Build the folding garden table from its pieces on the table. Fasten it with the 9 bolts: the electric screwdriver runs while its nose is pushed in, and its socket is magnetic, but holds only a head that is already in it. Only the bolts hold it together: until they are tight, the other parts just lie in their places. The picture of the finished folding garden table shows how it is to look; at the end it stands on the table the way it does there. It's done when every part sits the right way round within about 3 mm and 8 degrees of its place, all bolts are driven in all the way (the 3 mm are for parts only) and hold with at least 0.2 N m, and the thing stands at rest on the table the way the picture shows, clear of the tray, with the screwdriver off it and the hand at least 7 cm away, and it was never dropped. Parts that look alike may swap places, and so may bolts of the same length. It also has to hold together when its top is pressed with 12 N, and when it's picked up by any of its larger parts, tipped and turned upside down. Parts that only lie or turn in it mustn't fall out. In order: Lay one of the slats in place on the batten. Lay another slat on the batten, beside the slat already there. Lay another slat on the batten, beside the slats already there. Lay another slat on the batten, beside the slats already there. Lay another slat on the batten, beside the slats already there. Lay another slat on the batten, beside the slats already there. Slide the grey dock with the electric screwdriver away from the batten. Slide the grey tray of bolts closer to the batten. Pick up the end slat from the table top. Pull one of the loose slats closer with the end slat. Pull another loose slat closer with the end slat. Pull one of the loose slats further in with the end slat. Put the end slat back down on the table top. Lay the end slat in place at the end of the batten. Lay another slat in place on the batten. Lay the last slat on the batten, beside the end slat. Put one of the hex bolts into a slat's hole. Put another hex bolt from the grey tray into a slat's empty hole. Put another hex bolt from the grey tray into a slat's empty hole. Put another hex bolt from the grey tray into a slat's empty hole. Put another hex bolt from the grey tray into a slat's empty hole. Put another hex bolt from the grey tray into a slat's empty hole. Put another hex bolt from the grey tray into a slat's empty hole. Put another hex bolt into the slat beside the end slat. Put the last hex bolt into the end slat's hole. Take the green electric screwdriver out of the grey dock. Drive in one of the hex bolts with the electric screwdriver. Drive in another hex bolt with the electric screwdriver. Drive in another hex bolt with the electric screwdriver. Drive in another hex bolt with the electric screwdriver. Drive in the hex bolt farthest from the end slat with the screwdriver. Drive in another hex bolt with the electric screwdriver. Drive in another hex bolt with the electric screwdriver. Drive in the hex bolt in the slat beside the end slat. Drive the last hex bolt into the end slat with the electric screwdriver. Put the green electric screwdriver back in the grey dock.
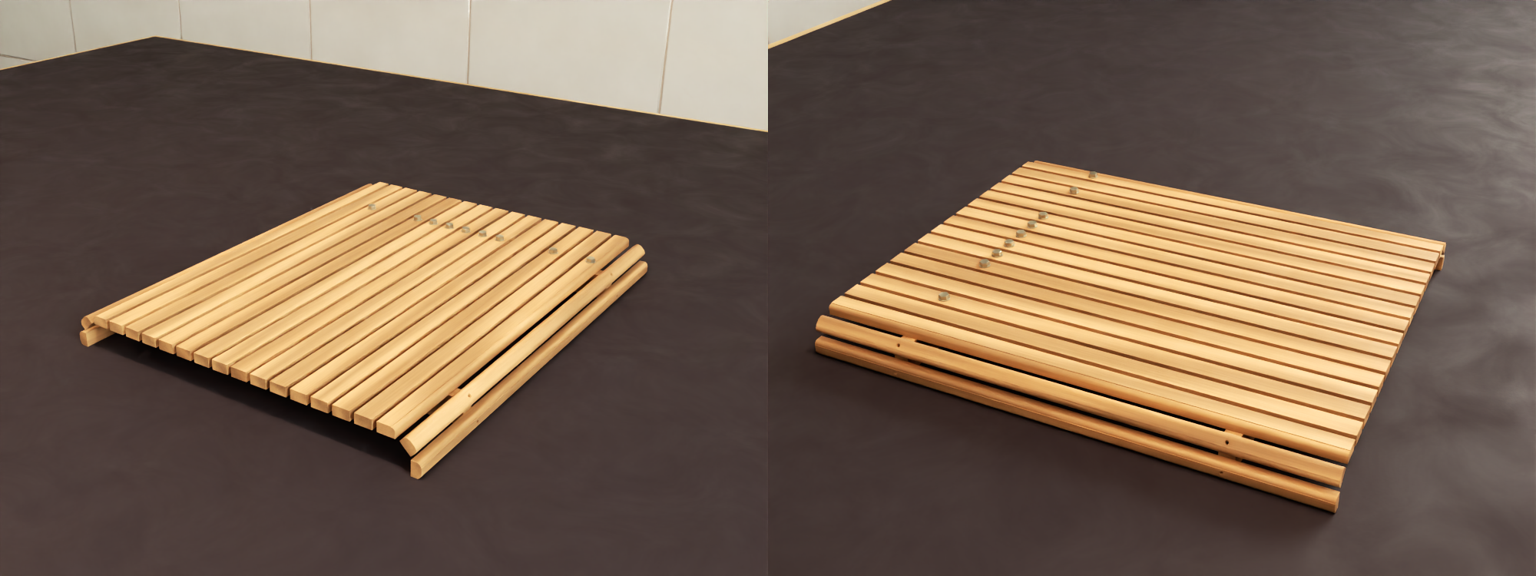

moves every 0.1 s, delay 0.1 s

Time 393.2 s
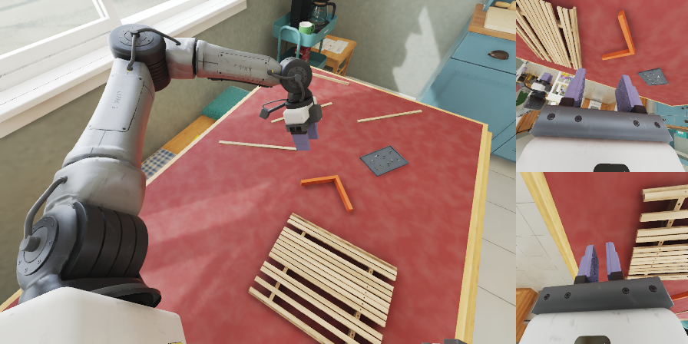C553 R582645238499600502411499546016e590570162 L531618363530591471547512588050e437563366 E564554

L473529546509488508500
L473531546509487508500
L473530545509487508500
L475528542508488507500
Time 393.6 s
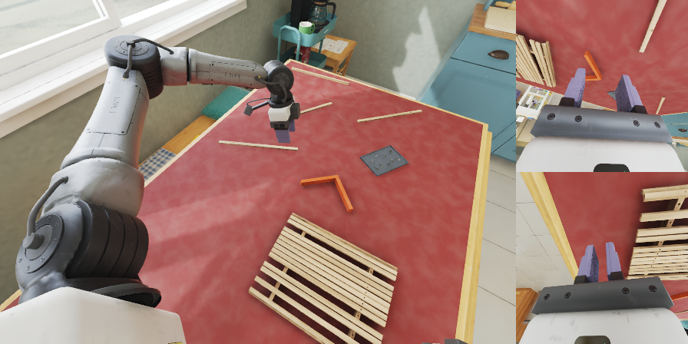C553 R582645238499600502411498546016e590570162 L519631382522597487529506596050e433567366 E564554

L478525537508489506500
L483521530507491504500
L489514520505495503500
L494507511502497502500
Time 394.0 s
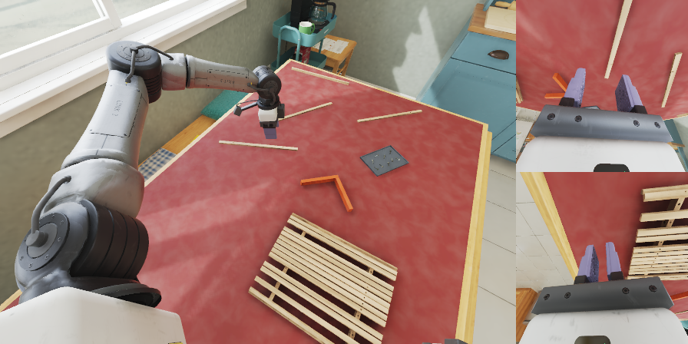C553 R582645238499600502411499546016e590570162 L511639396516599499516499599050e433568366 E564554

L499502504501499500500e499504500
hold
hold
hold
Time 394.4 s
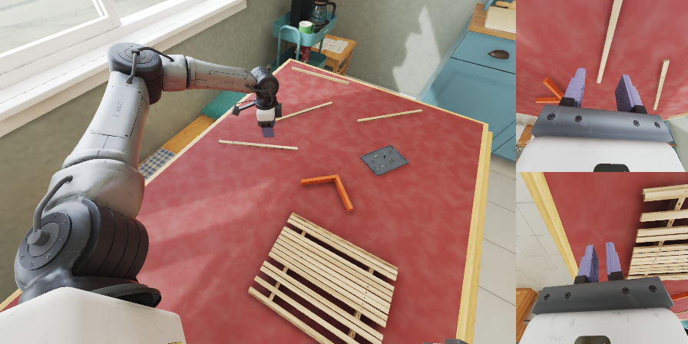C553 R582644238499600502411498546016e590569162 L509641399515599501513497599050e433569366 E564554

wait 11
L500501500500500501474
L502507500500500502500
L506515501501500504500
L510526502501500507500
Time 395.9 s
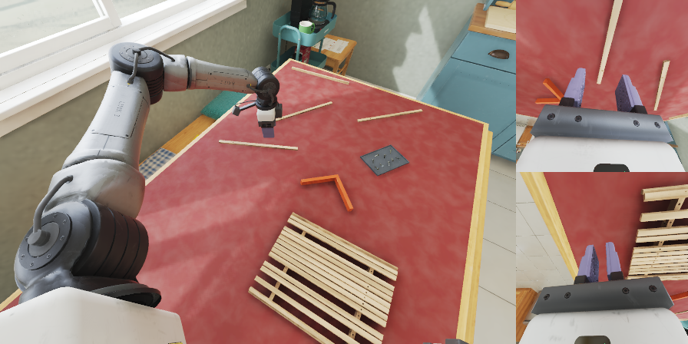C553 R582644238499600502411499546016e590569162 L510643399513599502513497599048e436569367 E564554

L513534502501500508500
L511535501501500507500e533514501
Re500499500 L508532501501500505500
L499500500500500500500
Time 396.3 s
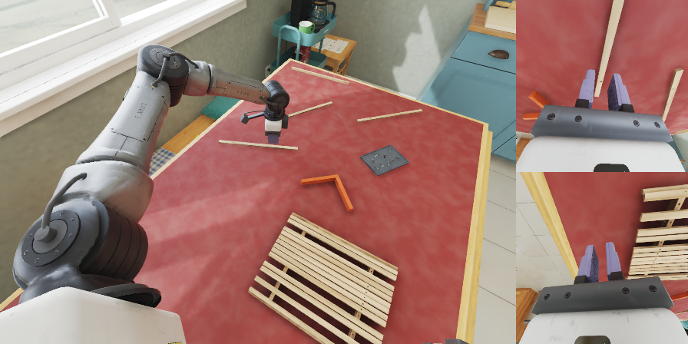C553 R582644238499600502411499546016e590569162 L514653399505600502514497599024e445571367 E564554

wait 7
L500500500
R500500500
hold
hold
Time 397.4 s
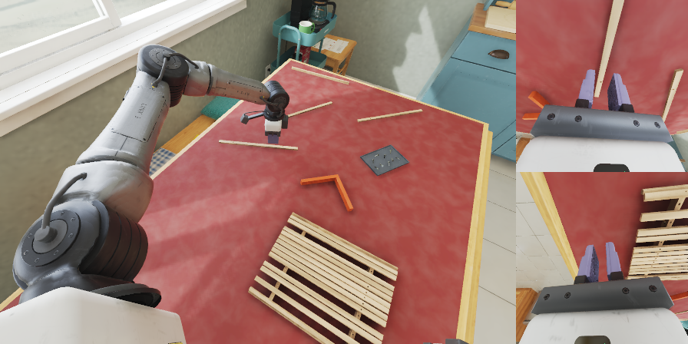C553 R582644238499600502411499546016e590569162 L514653399505600502514497599024e445571367 E564554

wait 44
R500500500500499500500
R500500500500496500500
R500500500500491500500
R500500500500483500500
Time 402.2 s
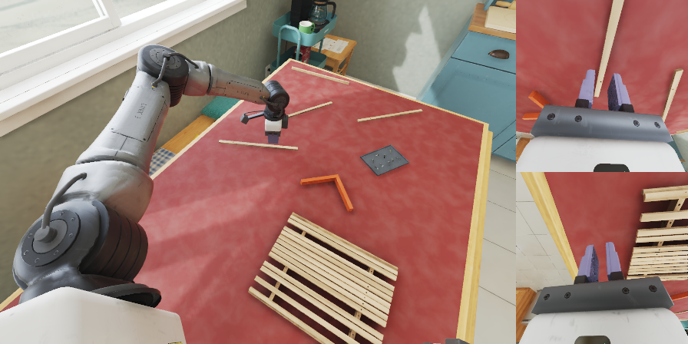C553 R582644238499600502410499544016e590569162 L514653399505600502514497599024e445571367 E564554

R500500500500476500500
R500500499500471500500
R500500499501467500500e500497500
R500500500501465500500 Le500500500
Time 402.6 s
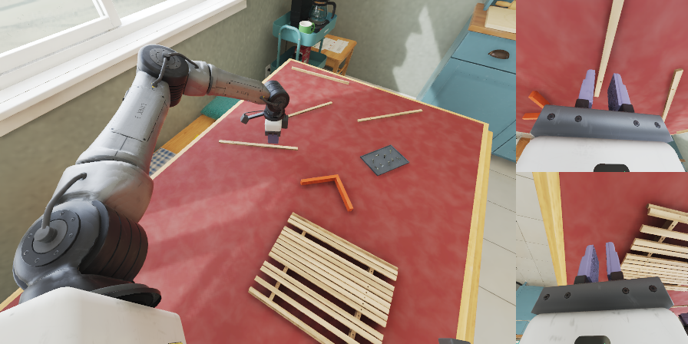C553 R582644238499600501401498514016e590569162 L514653399505600502514497599024e445571367 E564554

R500500500500464500500
R500502500500464500500
R500500500500499500500
R500501500500499500500
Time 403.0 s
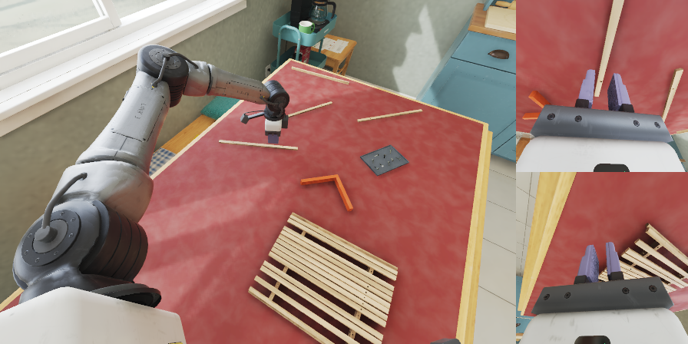C553 R582644238498600501402498481016e590569162 L514652399505600502514497599024e445571367 E564554

R500501500
hold
hold
hold
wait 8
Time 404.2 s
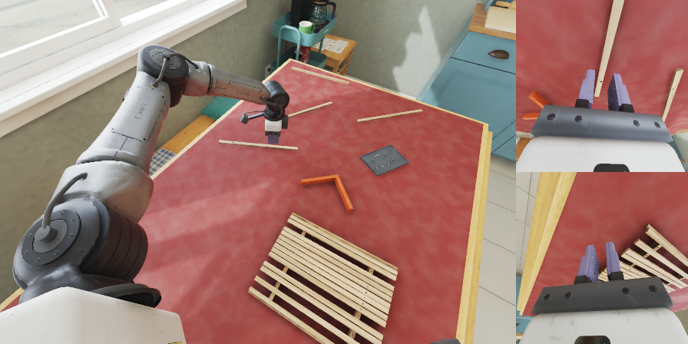C553 R582644238498600501402498480016e590569162 L514653399505600502514497599024e445571367 E564554

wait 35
R500499500 L500499500
R500493500 L500493500e500494500
R500485500e500485500 L500485500e500486500
R501480500e500479500 L500480500e500479500
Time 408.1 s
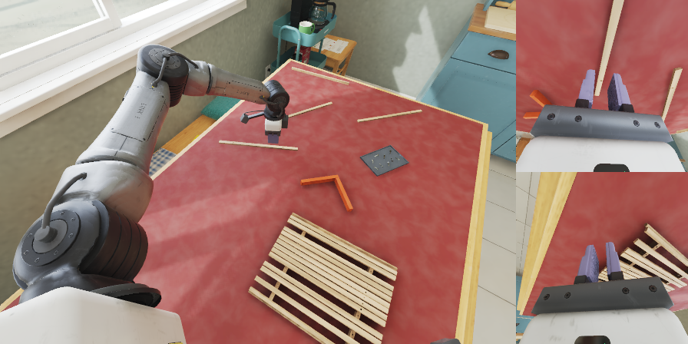C554 R581643238498600501402498480016e590569162 L514651399505600502514497599024e445571367 E564554

R501481500 L500481500e501480500
R500487500 L500487500
hold
hold
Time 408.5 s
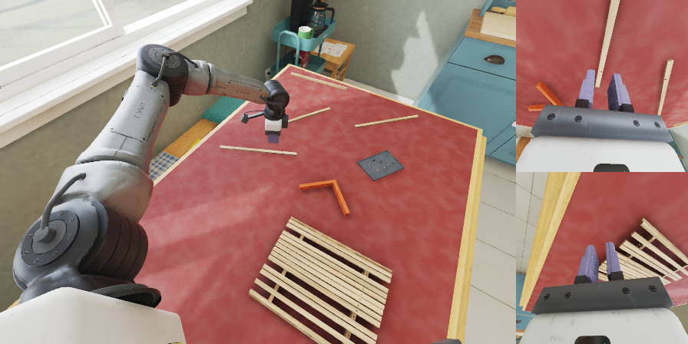C554 R583638234498600501402498480016e592563157 L515647395505600502513497599024e446565363 E564554

hold
hold
hold
hold
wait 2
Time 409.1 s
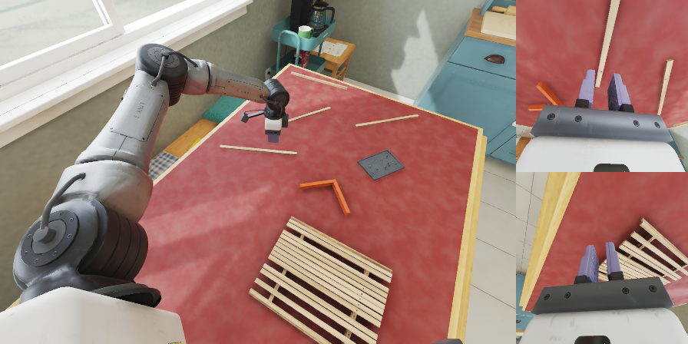C554 R583637234498600501402498480016e592563157 L515646395505600502513497599024e446565363 E564554

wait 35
R500500500500498500500
R500500500500494500500
R500500500500488500500
R500500500500483500500
R500500500500478499500
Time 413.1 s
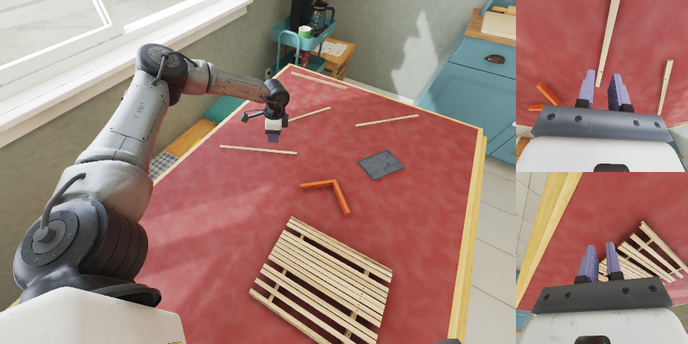C554 R583637234498600501405498468016e592563157 L515646395505600502513497599024e446565363 E564554

R500500500500476499500
R500500500500476500500
R500500500500478500500e500497501
R500500500500483500500
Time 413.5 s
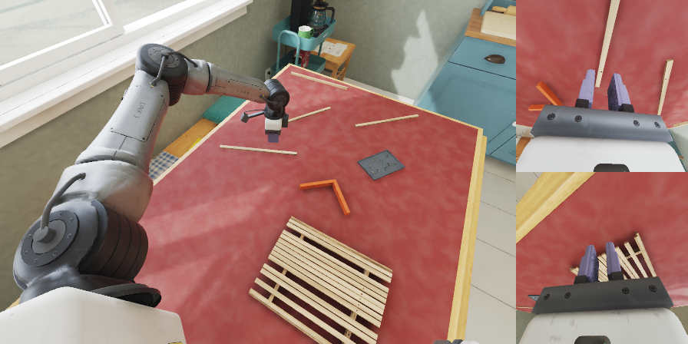C554 R583637234498600500421499438016e592563158 L515646395505600502513497599024e446565363 E564554

R500500500500489500500
R500501500500495500500
R500500500
hold
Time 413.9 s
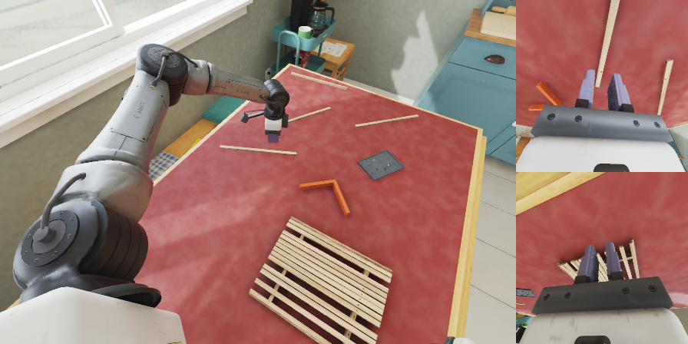C554 R582638234498600500431499428016e592563158 L515646395505600502513497599024e446565363 E564554

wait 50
L500503500
L501508500500500501500
L503517500500500502500e509511500
Re500499500 L504526500501500503500
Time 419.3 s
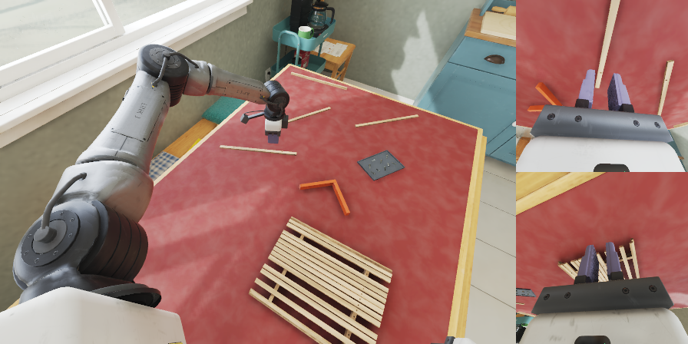C554 R582638234498600500430499428016e592563158 L515648395504600502513497599024e447566363 E564554

L503531500e517516499
L504529501501500501500
L501527501500500501500
L500520500
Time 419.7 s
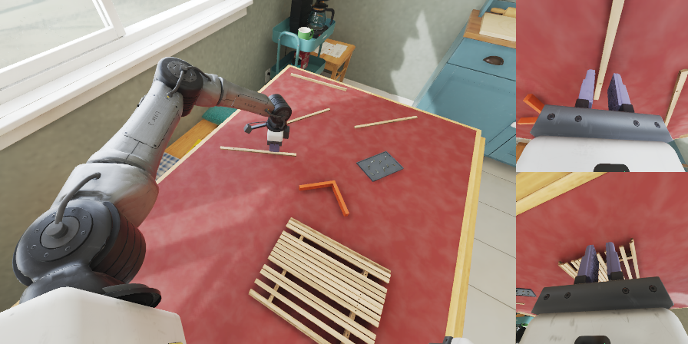C554 R585641241498600500430499428016e594565165 L519663402501600503513497599024e456575369 E564554

L499513500
L501507500
L501503500
hold
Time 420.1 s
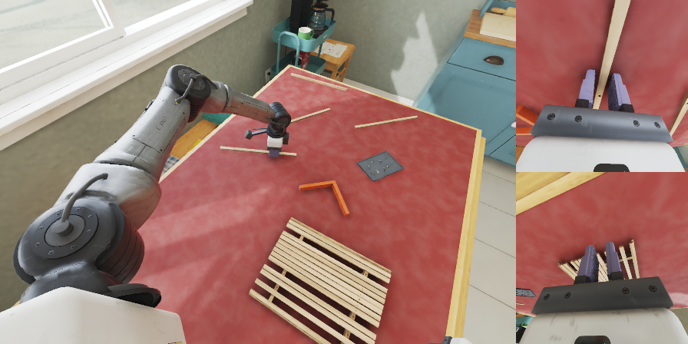C554 R585641241498600500430499428016e594565165 L519669402501600503514497599024e458578368 E564554

hold
L500500500500500500476
hold
L500500500
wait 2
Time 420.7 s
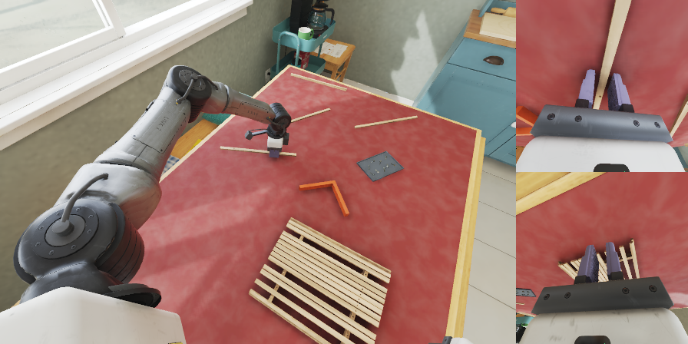C554 R585641240498600500430499428016e594565165 L519670402501600503514497599024e459579368 E564554

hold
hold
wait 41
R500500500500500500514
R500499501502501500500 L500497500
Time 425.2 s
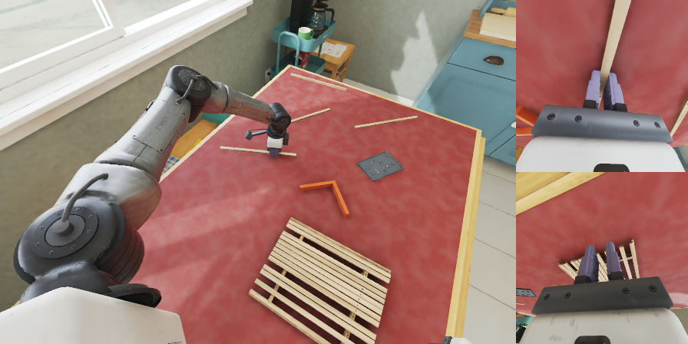C554 R585641241498600500430499428016e594565165 L519670402501600503514497599010e459579368 E564554

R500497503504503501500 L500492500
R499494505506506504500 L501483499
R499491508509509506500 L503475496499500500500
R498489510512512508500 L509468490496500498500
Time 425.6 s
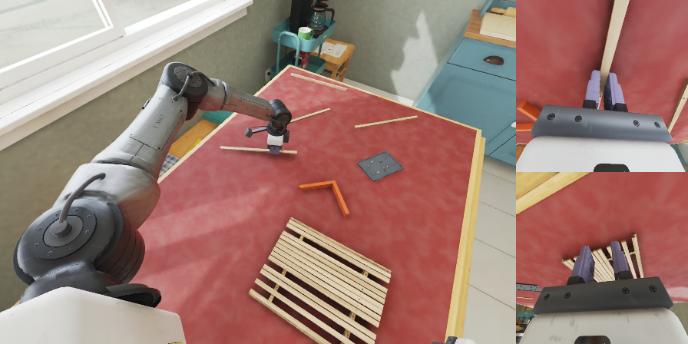C554 R585639242495600507426501433030e594566163 L519665401501600503514497599011e457577369 E564554

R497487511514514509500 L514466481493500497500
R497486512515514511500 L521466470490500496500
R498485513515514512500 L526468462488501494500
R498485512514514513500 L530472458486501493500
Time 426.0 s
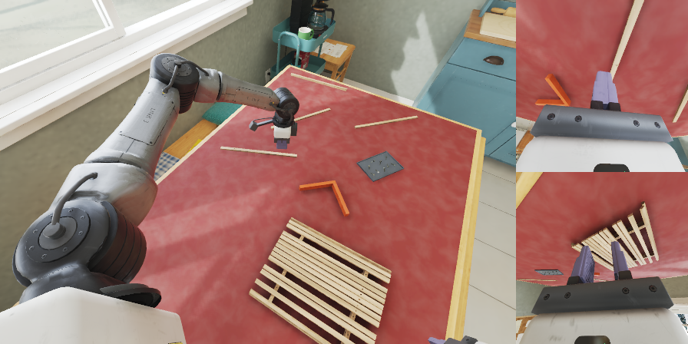C554 R584634247485595529414502449030e594569156 L526650392506600492514507599000e454572369 E564554

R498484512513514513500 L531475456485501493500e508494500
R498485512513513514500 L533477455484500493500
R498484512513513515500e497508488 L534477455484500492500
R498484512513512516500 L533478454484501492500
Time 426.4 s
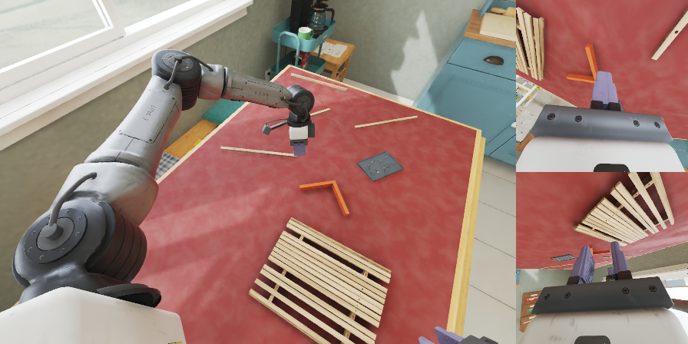C554 R583627252474581552406490468030e592574148 L541639371517593469517528594000e457570369 E564554

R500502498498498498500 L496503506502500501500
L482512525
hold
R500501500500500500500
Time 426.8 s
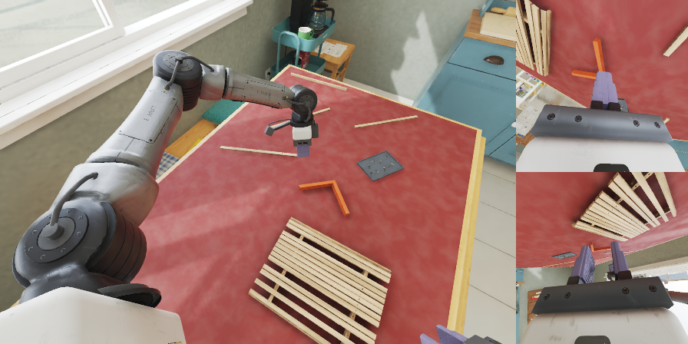C554 R580625246474582551406491467030e589571142 L537637366517594470517527595000e454568363 E564554

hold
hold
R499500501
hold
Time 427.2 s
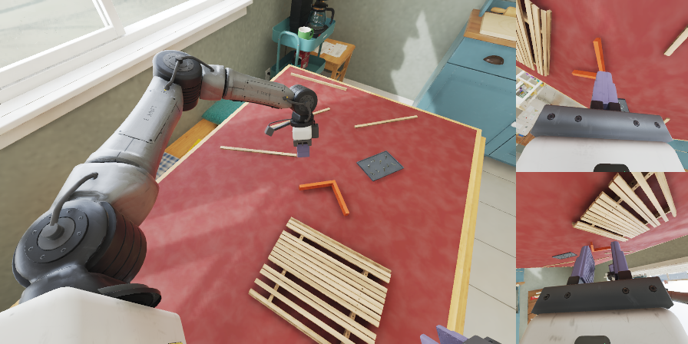C554 R581625245474582551406491467030e589571142 L537637366517594470517527595000e454568363 E564554

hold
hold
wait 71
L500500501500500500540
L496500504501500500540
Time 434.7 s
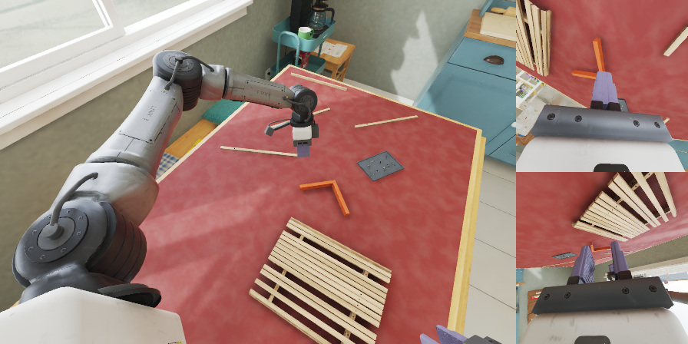C554 R581625245474582551406491467030e590571142 L537637366517594470517527595000e454568363 E564554

L491500509503500500540
L482501519506500501540
L473503528509500501540e480495501
L464507537512499501533
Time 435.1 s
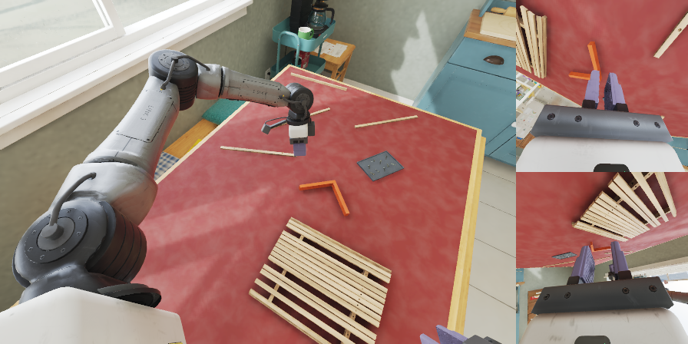C554 R581625245474582551406491467030e589571142 L534637370516595475517523596017e451568363 E564554

L459510542513499501500
L461513540513499501500
L467513534512500501500
L477511524509500501500
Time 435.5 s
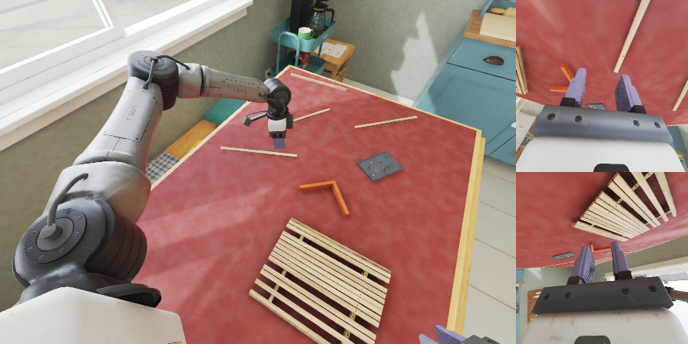C554 R583627252474582551406491467030e592573149 L520643393515599492515506599050e442570369 E564554

L485508516506500501500
L493504508
hold
L500500500
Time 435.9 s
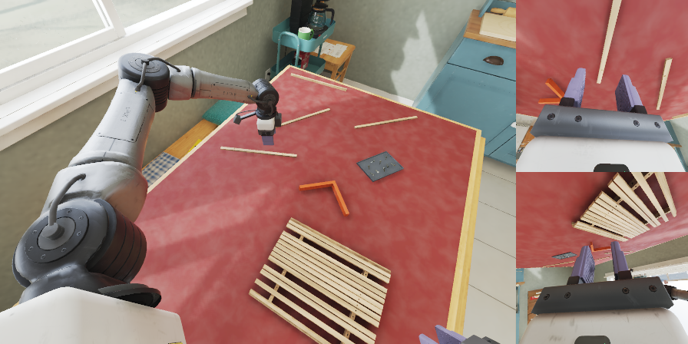C554 R583627252474582551406491467030e592573149 L513647400514599501515497599050e438571369 E564554

L500500500
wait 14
L501503500500500500474
L504509501500499502500
L508519501501499505500
